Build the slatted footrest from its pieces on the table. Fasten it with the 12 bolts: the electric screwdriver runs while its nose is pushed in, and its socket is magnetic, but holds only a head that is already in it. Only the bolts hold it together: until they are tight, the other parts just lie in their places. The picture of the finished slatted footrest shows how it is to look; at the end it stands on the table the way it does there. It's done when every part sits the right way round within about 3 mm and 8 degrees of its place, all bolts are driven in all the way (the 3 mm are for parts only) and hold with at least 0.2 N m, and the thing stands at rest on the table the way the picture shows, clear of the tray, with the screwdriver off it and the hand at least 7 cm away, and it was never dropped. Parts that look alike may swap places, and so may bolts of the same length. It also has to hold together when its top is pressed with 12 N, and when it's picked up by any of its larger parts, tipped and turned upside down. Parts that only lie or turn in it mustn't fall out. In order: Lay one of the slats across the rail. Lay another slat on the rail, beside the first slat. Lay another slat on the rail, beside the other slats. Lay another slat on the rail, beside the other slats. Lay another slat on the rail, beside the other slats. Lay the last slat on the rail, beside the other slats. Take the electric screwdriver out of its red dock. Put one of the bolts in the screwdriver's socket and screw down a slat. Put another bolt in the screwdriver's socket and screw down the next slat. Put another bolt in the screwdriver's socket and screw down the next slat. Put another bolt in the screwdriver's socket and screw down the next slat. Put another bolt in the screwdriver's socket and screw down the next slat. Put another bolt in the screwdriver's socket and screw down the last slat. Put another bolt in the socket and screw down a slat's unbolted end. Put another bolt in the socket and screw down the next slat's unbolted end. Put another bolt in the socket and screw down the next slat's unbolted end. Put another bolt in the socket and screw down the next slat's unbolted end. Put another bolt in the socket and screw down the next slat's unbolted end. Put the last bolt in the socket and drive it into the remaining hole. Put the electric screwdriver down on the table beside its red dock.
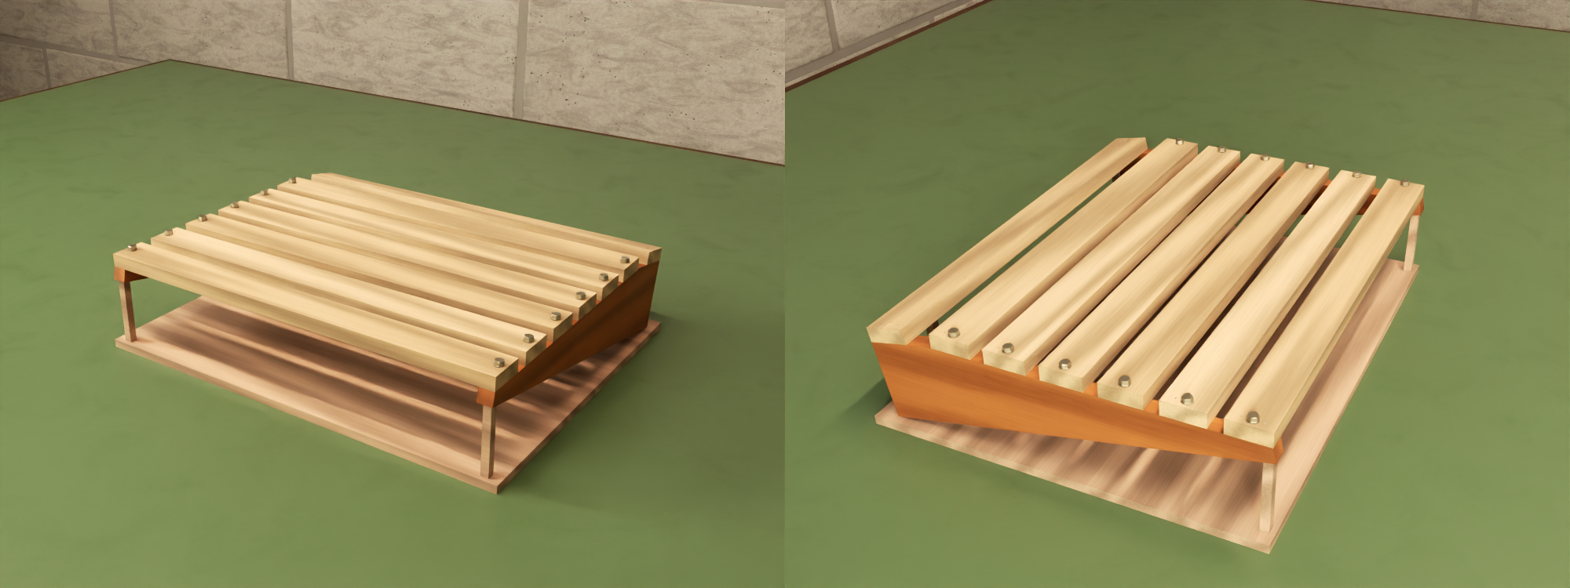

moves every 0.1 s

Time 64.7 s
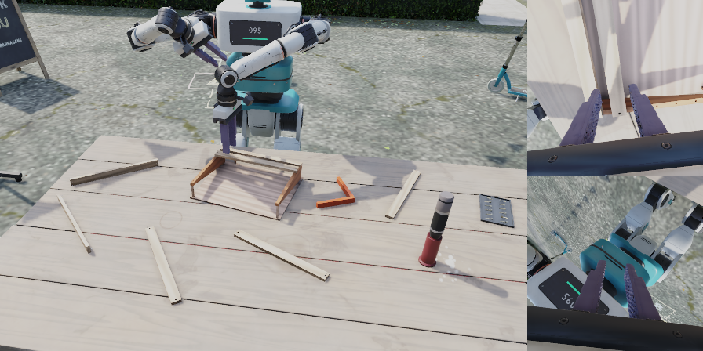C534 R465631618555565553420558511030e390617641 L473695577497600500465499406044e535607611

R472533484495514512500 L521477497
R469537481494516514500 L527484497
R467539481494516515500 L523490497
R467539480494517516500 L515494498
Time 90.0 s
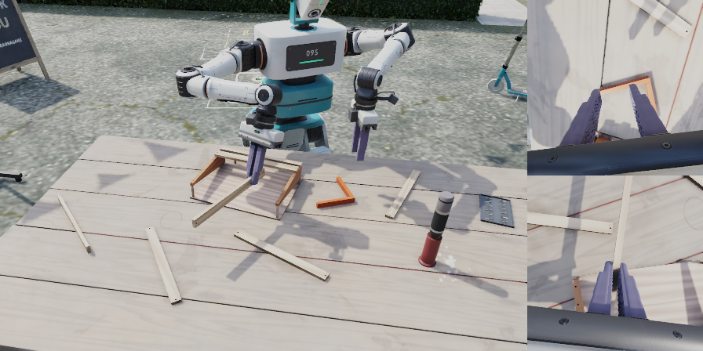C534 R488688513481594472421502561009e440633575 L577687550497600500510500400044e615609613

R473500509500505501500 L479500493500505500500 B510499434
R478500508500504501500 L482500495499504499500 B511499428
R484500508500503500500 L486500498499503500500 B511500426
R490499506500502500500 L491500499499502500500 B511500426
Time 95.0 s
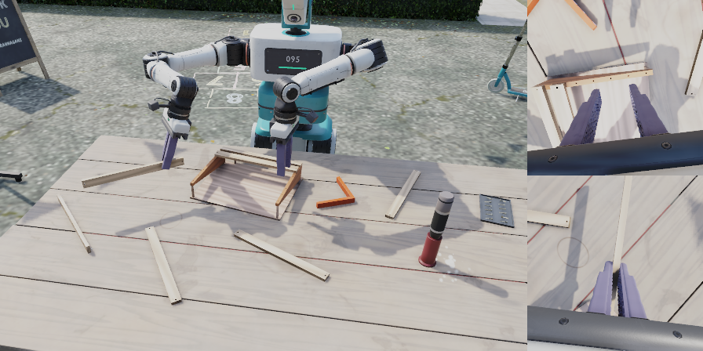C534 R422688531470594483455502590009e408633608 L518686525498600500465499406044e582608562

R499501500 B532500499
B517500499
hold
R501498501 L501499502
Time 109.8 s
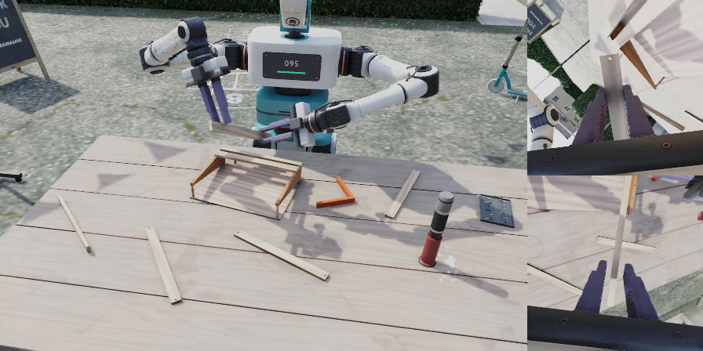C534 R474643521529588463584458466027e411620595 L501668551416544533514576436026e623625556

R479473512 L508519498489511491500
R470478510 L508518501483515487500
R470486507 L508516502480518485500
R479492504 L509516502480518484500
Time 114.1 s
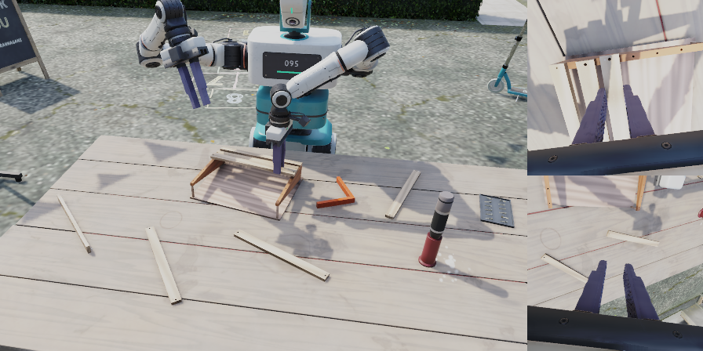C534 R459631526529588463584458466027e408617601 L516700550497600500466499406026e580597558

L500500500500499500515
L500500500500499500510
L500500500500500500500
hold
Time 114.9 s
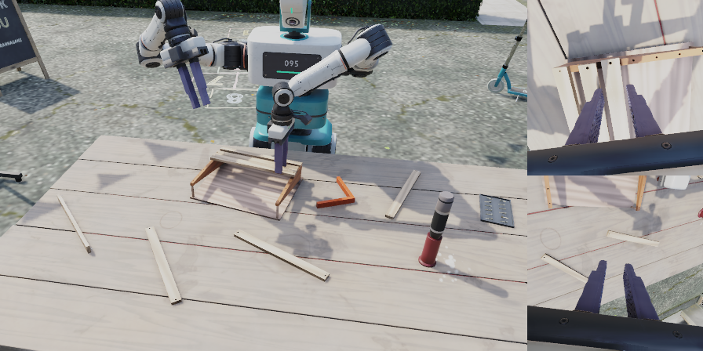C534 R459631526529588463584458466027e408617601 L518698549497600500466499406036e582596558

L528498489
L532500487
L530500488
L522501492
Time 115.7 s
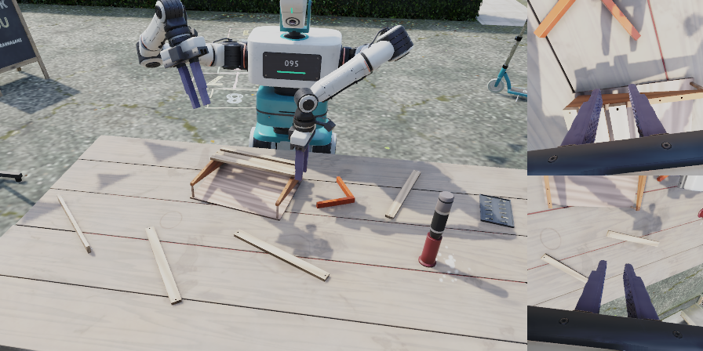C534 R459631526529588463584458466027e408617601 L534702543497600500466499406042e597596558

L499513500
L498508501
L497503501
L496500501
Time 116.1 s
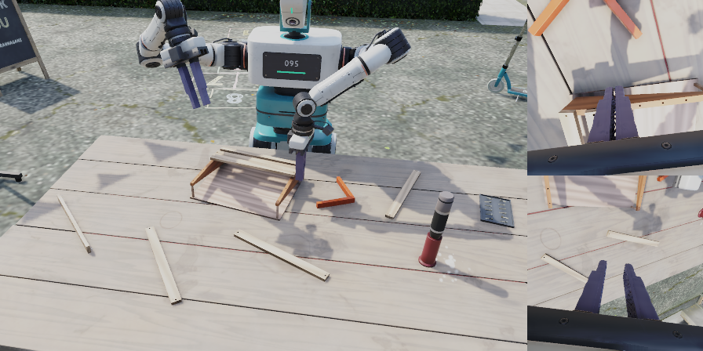C534 R459631526529588463584458466027e408617601 L533704544497600500466499406003e595598557

L496500501
L497500501
L498500501
L498500501
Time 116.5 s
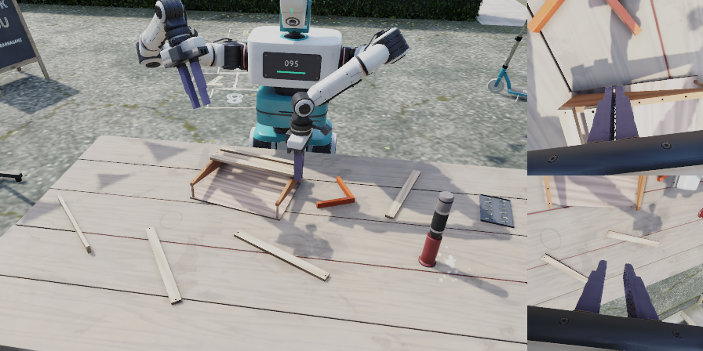C534 R459631526529588463584458466027e408617601 L532704544497600500466499406004e594598557

L498500501
hold
L499500501
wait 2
L501500500
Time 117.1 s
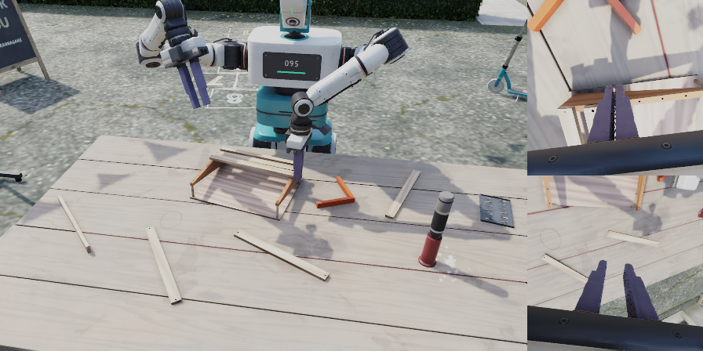C534 R459631526529588463584458466027e408617601 L532704544497600500466499406004e593598557

L503498499500500500533
L504492498
L503487499
L502491500
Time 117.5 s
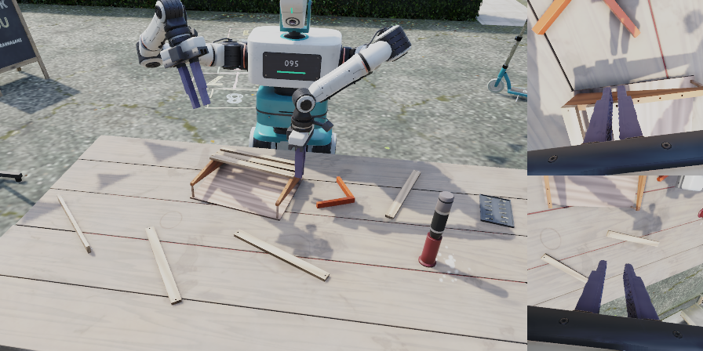C534 R459631526529588463584458466027e408617601 L533701544497600500466499406020e595596558

L501497500
hold
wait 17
L500500500500500500505
L497498501
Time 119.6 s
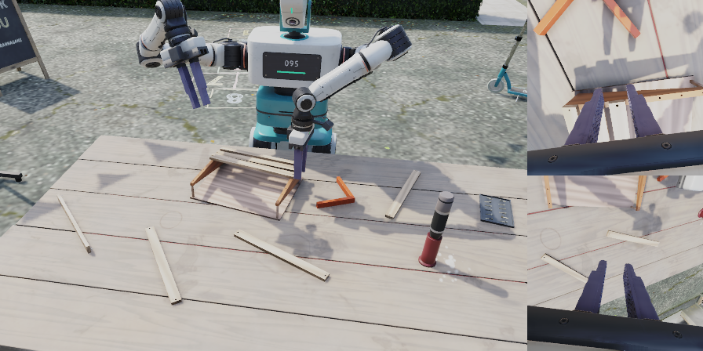C534 R459631526529588463584458466027e408617601 L533701544497600500466499406037e596596558

L493494503501501500500
L484494506501501501496
L474497510501501503500
L464500514501500504500
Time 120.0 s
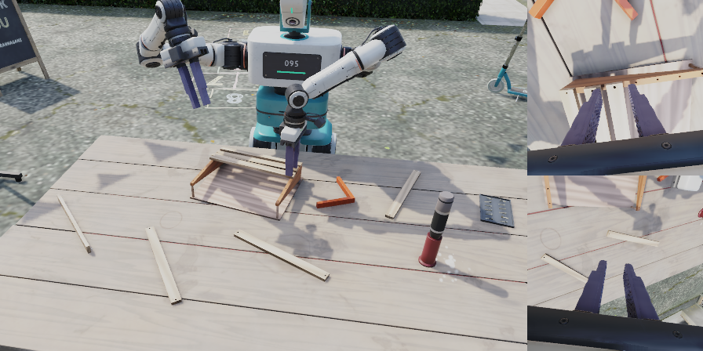C534 R459631526529588463584458466027e408617601 L524699547495600501465499406042e592596558

L456500517502500505507
L453500519503500506500
L452499519502500506500
L452499519502500506500
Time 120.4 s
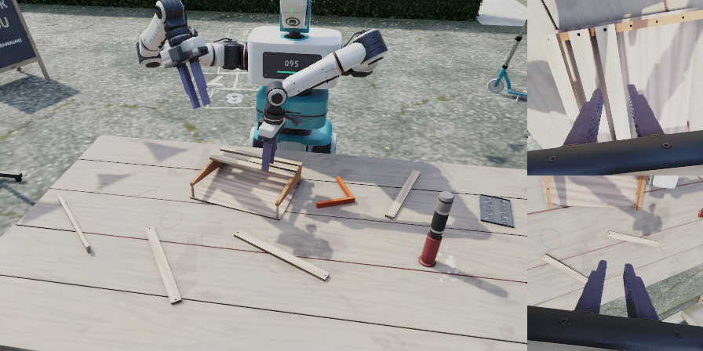C534 R459631526529588463584458466027e408617601 L504699555487599504465500406039e579599557

L451499519502500506500
L451500519502500507500
L451500519502500507503
L455500517502500506500
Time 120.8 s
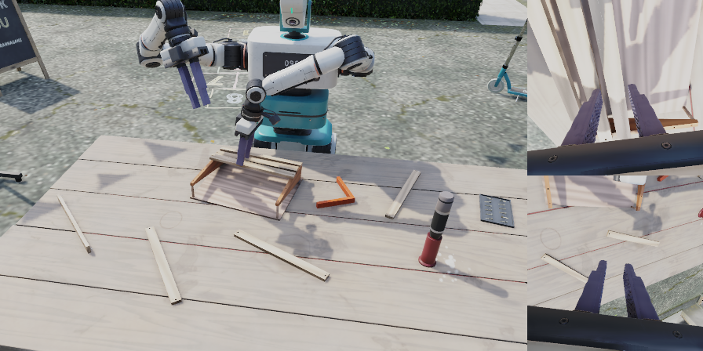C534 R459631526529588463584458466027e408617601 L482698563478597508465500406042e565603559

L461501515502500505495
L471503511
L482505507
L492504503500500501505
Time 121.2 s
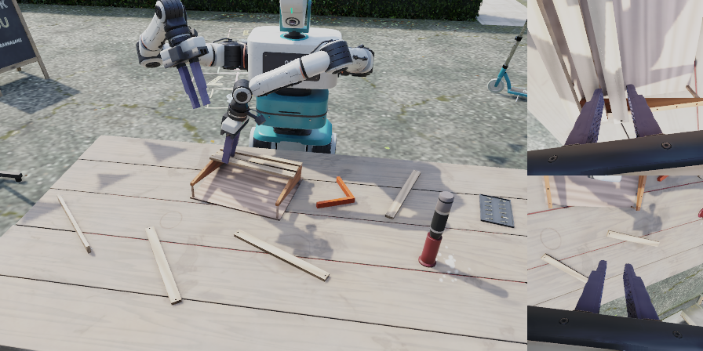C534 R459631526529588463584458466027e408617601 L471700567475597509465500406037e556607561

L498502501
hold
hold
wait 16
L499500498
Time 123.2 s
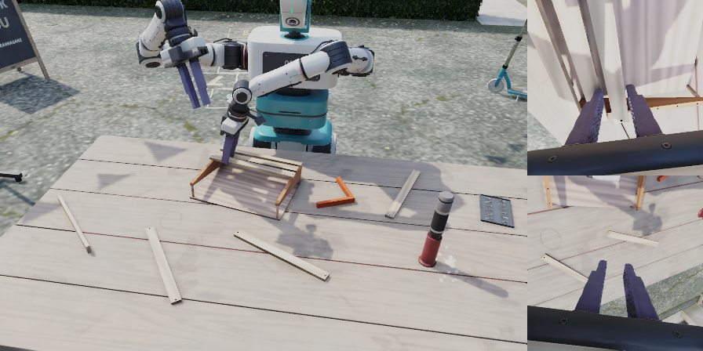C534 R459631526529588463584458466027e408617601 L471700567475596509465500406037e556608561

L499500497
L501500503
L503500508
hold
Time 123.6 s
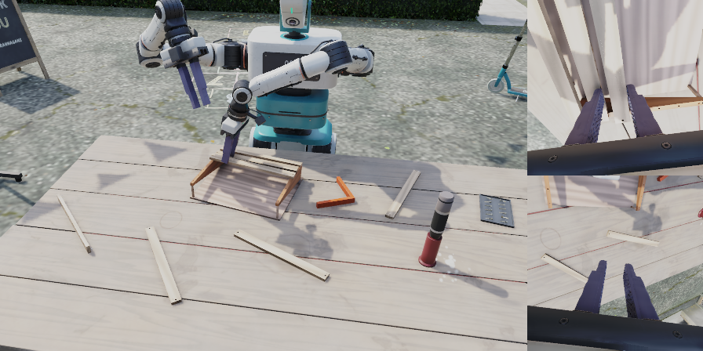C534 R459631526529588463584458466027e408617601 L472700569475596509465500406037e556607561

L501500500
L498500494
L496500490
L497500493
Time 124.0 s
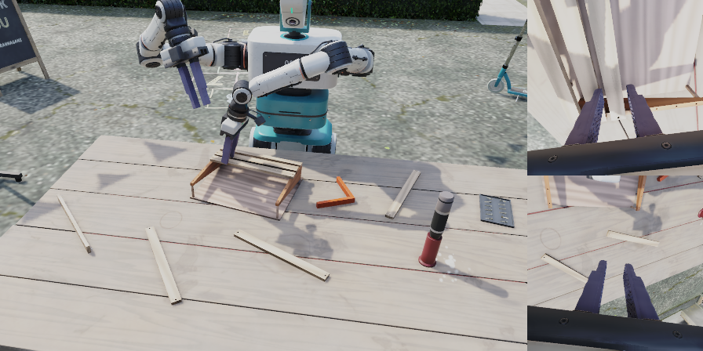C534 R459631526529588463584458466027e408617601 L471700566475596509465500406037e555608561

hold
L501500502
L501500504
hold
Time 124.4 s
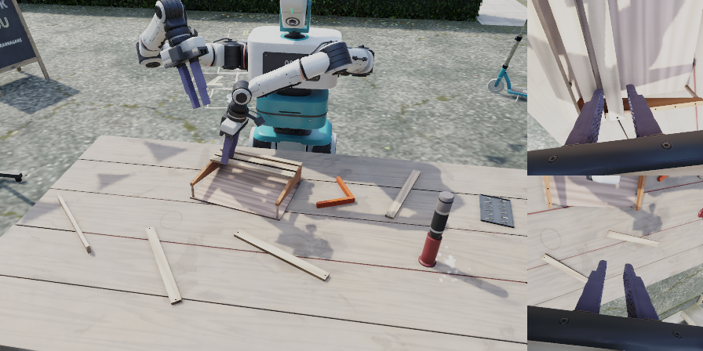C534 R459631526529588463584458466027e408617601 L471700567475596509465500406037e555608561

hold
L500500500
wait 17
R500500500500501500508 L500500500499500500508
R496502500500502500500 L500496500
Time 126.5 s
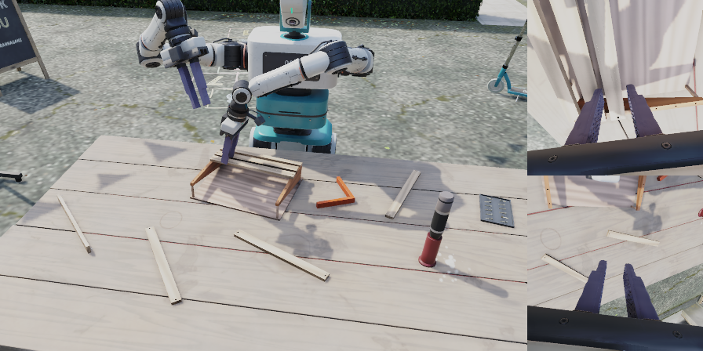C534 R459631526529588463584458465027e408617601 L471700567475596508465499406037e555608561

R491506500500504500500 L501491500
R482513499500509499500 L505482499
R472519499499514498500 L511474498
R463525500499518498500 L519475498
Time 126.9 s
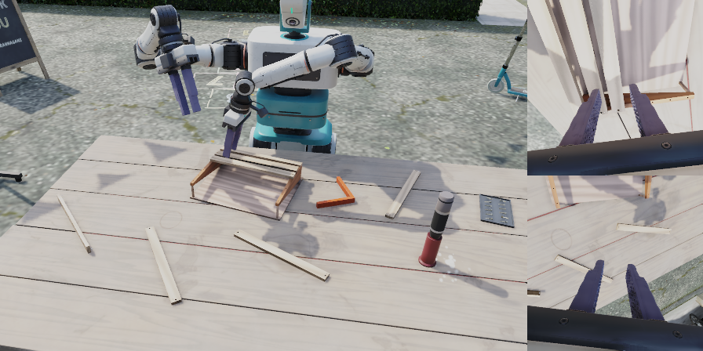C534 R450638526524587458576456452035e404621606 L474691566474596508465499406045e559603561

R458528500499520497500 L527482497
R456529499499522497500 L524490496
R456529498499522497500 L516495497
R456530499499522498500 L508498499
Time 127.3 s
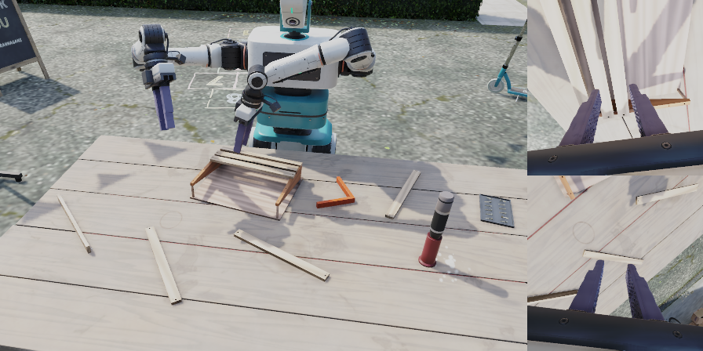C534 R431651525513586451555452431035e398627618 L483687565474596508465499406045e569598560

R456531500499522498500
R455530500499522497500
R455529500499521497500
R455529501499521498500
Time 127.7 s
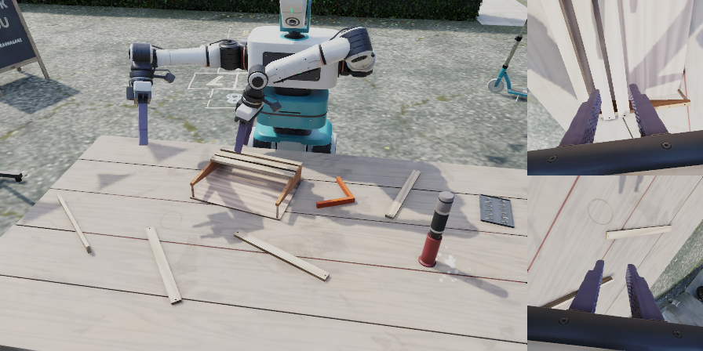C534 R414662524502585448531450419035e395632628 L483687565475596508465499406045e569598560

R456529501499522498500
R456530501499522498500
R455529501499522498500
R455529501498522498500
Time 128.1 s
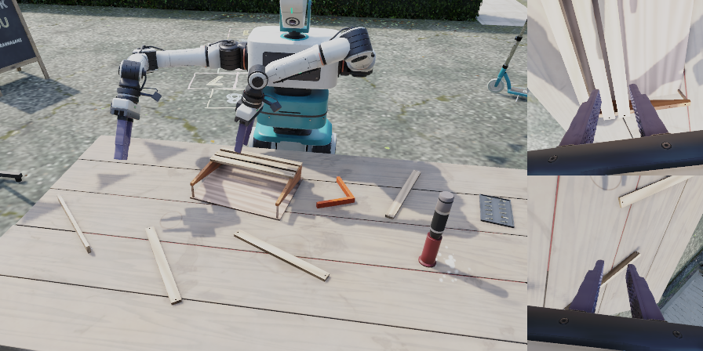C534 R395675524488585448501448415035e394635632 L483687565475596508465499406045e569598560

R456529501498522498500
R456529502499522497500e500502498
R456528502499521497500
R456528502499521498500
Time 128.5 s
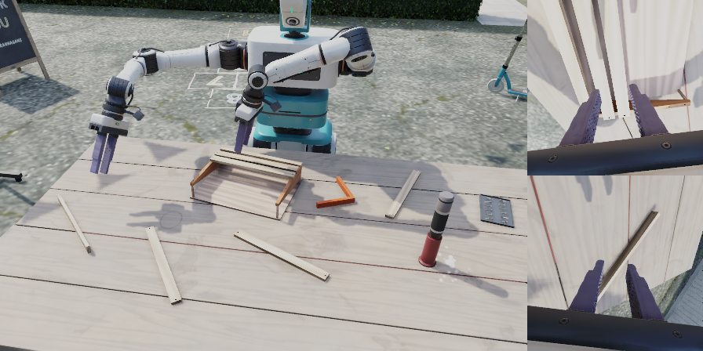C534 R376688524475585453471447420035e394636632 L483687565475596508465499406045e569598560

R457530503499522498500
R457531503499522498500
R457531503499522498500
R460528502499520498500
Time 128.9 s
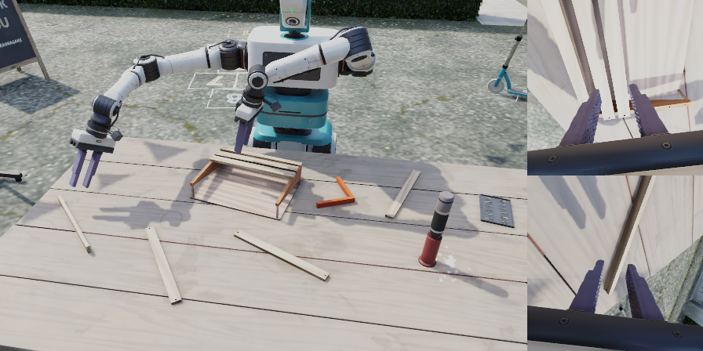C534 R354703525463585463442448437035e395640625 L483687565475596508465499406045e569598560

R465524502499518498500
R475517501499513499500
R485511501499508500500
R493505500
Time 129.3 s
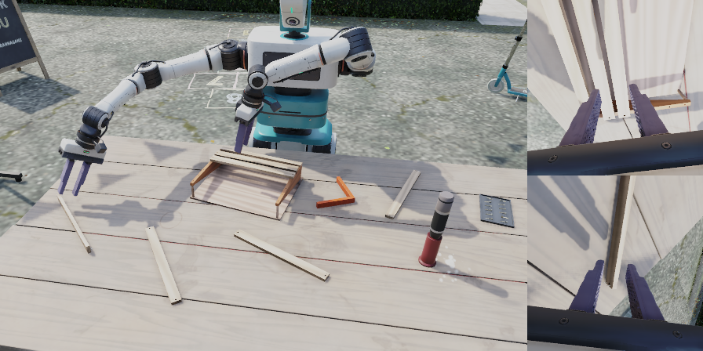C534 R344709525459586469431448449035e398644618 L483687565475596508465499406045e569598560

R497501500500501500500
R500500500
hold
hold
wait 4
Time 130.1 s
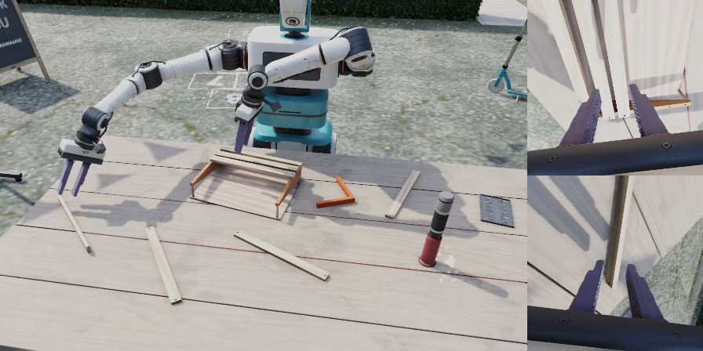C534 R344709525459586469431449449035e398644617 L483687565475596508465499406045e569598560

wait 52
R500501499
R500504496
R500508493
R499512491500499501500
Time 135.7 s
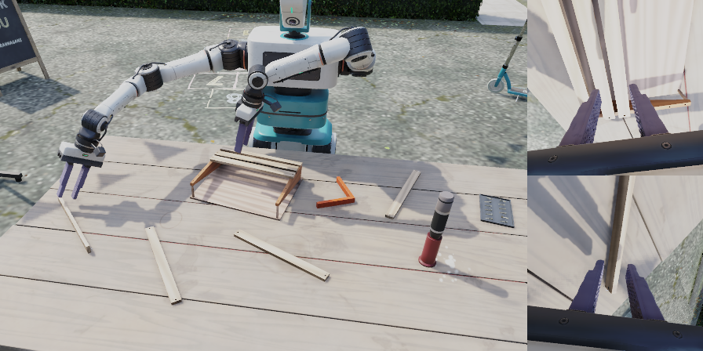C534 R344711524459586469431449449035e399645615 L483687565475596508465499406045e569598560

R497513492
R497510494
R498506497
hold
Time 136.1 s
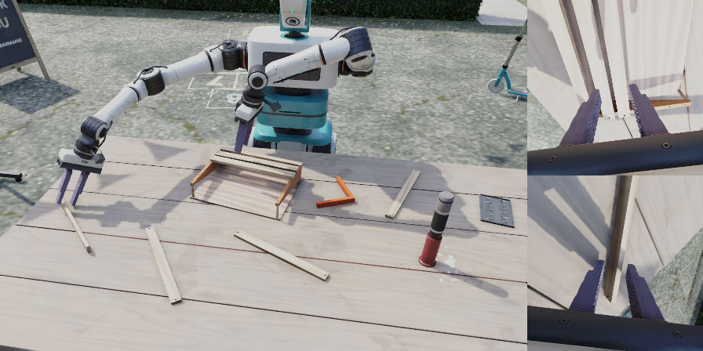C534 R343716521459585469432448448035e402647611 L483687565475596508465499406045e569598560

hold
hold
R499500500
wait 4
R500501499
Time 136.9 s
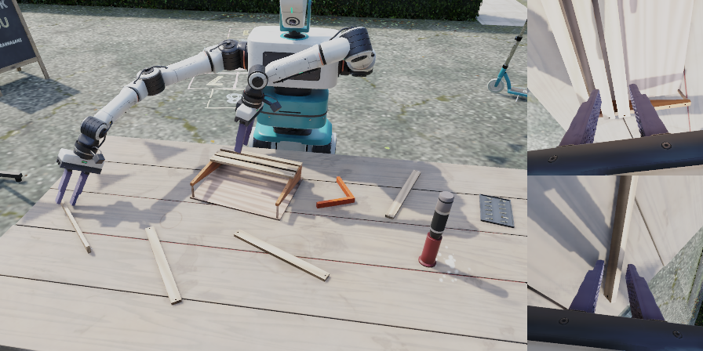C534 R343716521458585469432448448035e402647611 L483687565475596508465499406045e569598560

R499503499
R498505499
R498505498
R498505498
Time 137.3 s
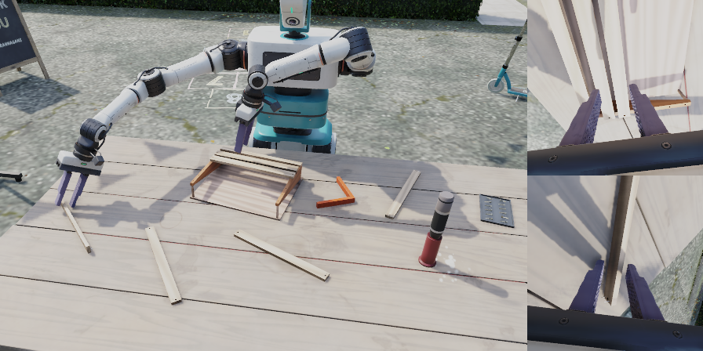C534 R342717521458585469432448448035e403648609 L483687565475596508465499406045e569598560

R498505498
R500500500
hold
hold
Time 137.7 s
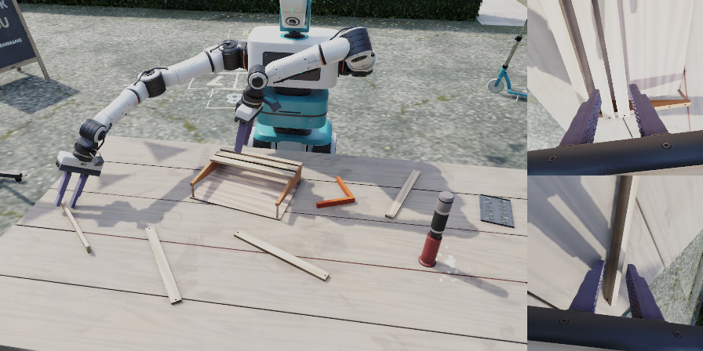C534 R342717520459586469432448448035e403648609 L483687565475596508465499406045e569598560

hold
hold
hold
R500500500500500500465
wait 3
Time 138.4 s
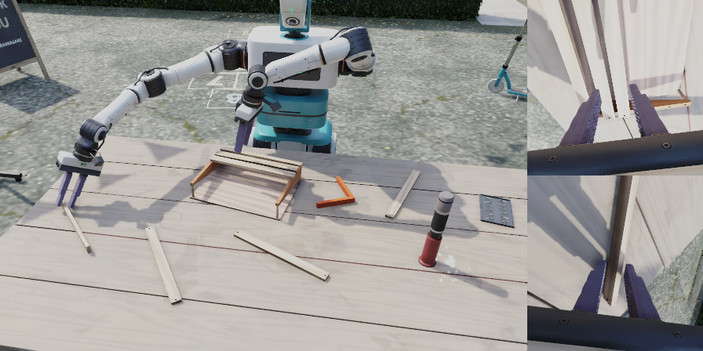C534 R342717520458585469432448448018e403648609 L483687565475596508465499406045e569598560

hold
hold
hold
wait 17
L500500500500500500504
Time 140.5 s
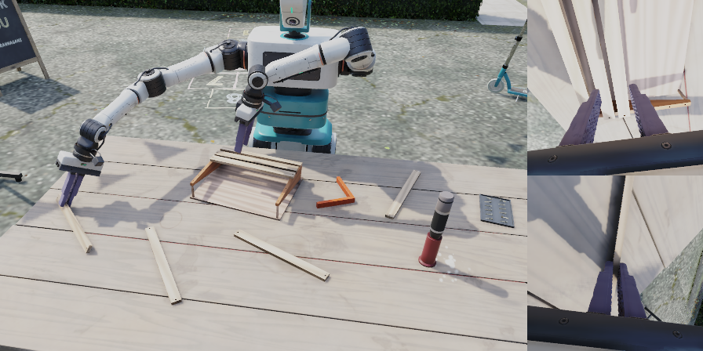C534 R342717520458585469432448448008e403648609 L483687565475596508465499406045e569598560

R500497500 L502498498501499501500
R500490501 L506495496504497502500
R503478500499499500500 L512489493508493504500
R507467499499498500500 L518483489512489506500
